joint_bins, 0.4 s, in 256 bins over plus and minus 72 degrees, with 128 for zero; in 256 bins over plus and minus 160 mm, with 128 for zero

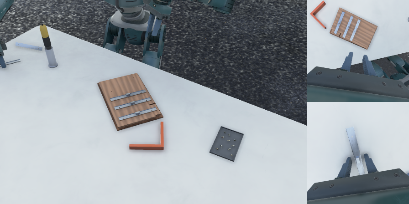R joints 84 65 -104 66 -85 71 45, 479 -520 772, 0 0 -100, -71 -71 0, 38. L joints 93 69 -63 123 -77 97 17, 385 251 1042, 24 -20 -95, -64 -77 -1, 30. Torso joints 321. Base. Camera 1463 584 1692, -70 -21 -68, -29 96 1

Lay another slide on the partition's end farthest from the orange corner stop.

128 128 128 128 128 128 128 80 128 128 128 128 128 128 128 70 128 128 128 128
